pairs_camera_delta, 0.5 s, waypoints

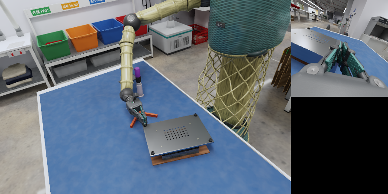R -11 118 993, 45 57 -69, -89 34 -30, 6. Base. Camera 831, -9 -78 -61

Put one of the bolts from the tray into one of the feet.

position x=+1 y=+0 z=+1 rotation rx=-0.5 ry=+0.0 rz=+0.1 grip=+18 | base forward=+0 left=+0 turn_left=+0.0
